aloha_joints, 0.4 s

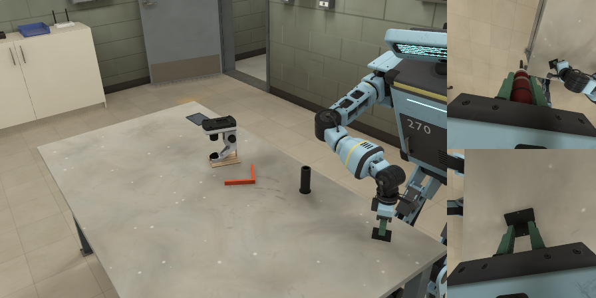R joints 99 4 -102 92 74 -78 -32, 400 55 29, 0 0 -100, 84 55 0, 28. L joints 138 57 -87 107 -70 108 -126, 437 298 384, 0 0 -100, 0 -100 0, 31. Torso joints 428. Base. Camera 1421 721 983, -45 -75 -48, -84 54 -6
[2.412, 0.997, -1.513, 1.874, -1.215, 1.887, -2.198, 0.28, 1.731, 0.066, -1.779, 1.604, 1.293, -1.360, -0.554, 0.26, 0.428, 0.000, 0.000, 0.000]

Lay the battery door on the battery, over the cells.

[2.413, 0.996, -1.512, 1.873, -1.214, 1.888, -2.198, 0.19, 1.713, 0.064, -1.790, 1.591, 1.277, -1.346, -0.559, 0.26, 0.429, 0.000, 0.000, 0.000]
